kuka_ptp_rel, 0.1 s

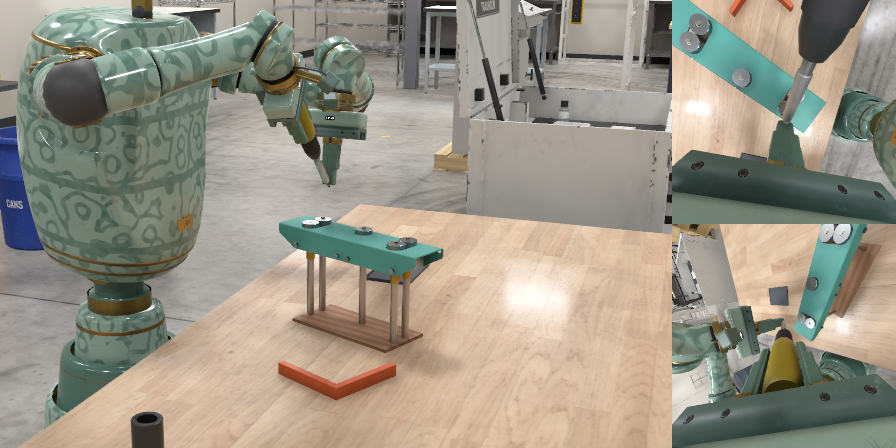R joints 107 57 -83 114 145 -74 68, 440 -117 367, 0 71 -71, 12 -70 -70, 34. L joints 83 20 -66 105 125 -122 33, 440 17 252, 0 -21 -98, -100 0 0, 0. Torso joints 308. Base. Camera 1033 -1607 635, -32 91 -26, 94 34 1

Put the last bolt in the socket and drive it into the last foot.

R: PTP_REL {A1 1.40, A2 -0.27, A3 -1.67, A4 -0.32, A5 0.66, A6 0.38, A7 7.54}
R: GRIP(24.0)
L: PTP_REL {A1 -0.02, A2 0.05, A3 0.03, A4 -0.01, A5 0.01, A6 0.00, A7 -0.06}
